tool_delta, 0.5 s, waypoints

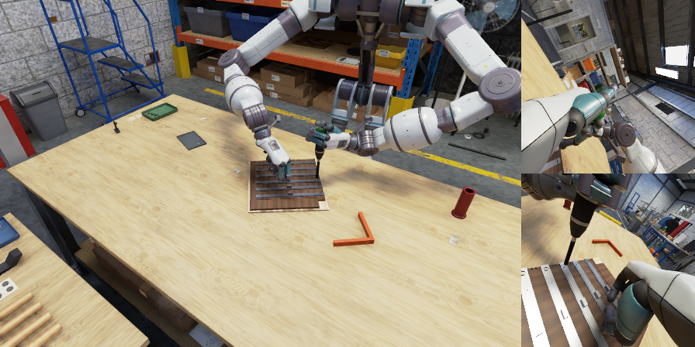R 48 785 1013, 0 100 -1, 54 -1 -84, 1, tips 24 43 133, 27 73 135, 9 54 93. L 151 604 1086, -86 -24 46, 45 6 89, 0, tips 86 -117 98, 31 -58 102, 7 -52 93. Base. Camera 844, -2 60 80, 100 3 0

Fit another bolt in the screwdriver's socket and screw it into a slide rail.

R500500500500501500499t500500500i500500501m500499500 L497502498497499498500t497499500i500501496m501498497 B501500500
